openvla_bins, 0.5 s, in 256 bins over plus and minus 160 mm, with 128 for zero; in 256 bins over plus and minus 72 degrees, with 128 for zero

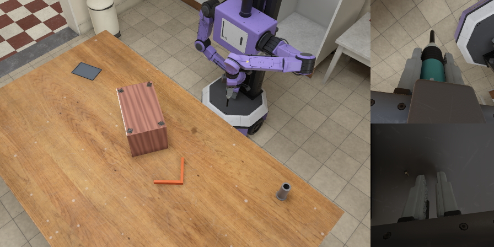R 362 -206 2414, -3 57 82, -34 76 -55, 16. L 232 -170 1727, 0 59 81, 1 -81 59, 31. Base. Camera 2122, 0 -59 -81

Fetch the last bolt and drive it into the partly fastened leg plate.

128 127 128 128 128 128 43 128 128 128 128 128 128 0 128 128 128
